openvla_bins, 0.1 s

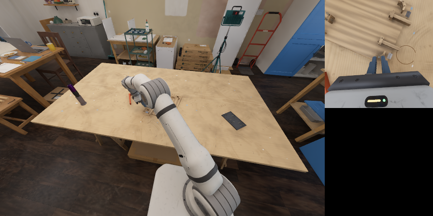R -136 -27 860, 39 62 68, 8 71 -70, 13. Base. Head 10 48. Camera 675, 0 -67 -74

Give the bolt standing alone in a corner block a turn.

129 128 128 128 118 137 30 128 128 128 128 128
